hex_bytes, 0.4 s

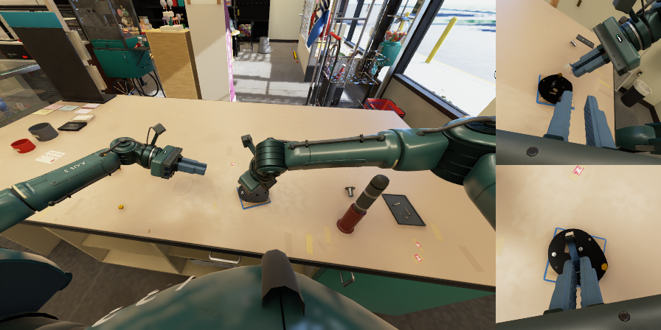R 20 413 359, -13 88 47, 75 -23 62, 7. L -136 364 366, 96 28 -5, 3 -27 -96, 17. Base. Camera 505, 0 69 72, 100 0 0

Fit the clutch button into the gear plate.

8977C5951905413BA1FFF7B175672D8C8853AC8D8F800800800
